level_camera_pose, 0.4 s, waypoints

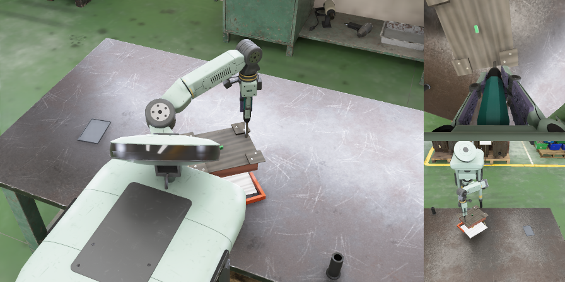R 112 1131 1350, 1 100 -2, -8 2 100, 27. Base. Camera 1448, -1 69 73, 100 1 0
R528783588501600498492502600027 B500500500

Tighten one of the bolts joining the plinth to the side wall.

R528783587501600498492502600000
